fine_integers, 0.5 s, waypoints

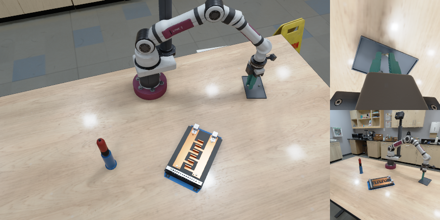R 161 466 29, 0 1 -100, -100 -2 0, 15. Camera 839 -153 972, -57 15 -81, 29 96 -2
16092,46630,2898,-22355,21980,99,1538

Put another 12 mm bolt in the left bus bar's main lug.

22202,39903,3305,-19889,24337,70,18
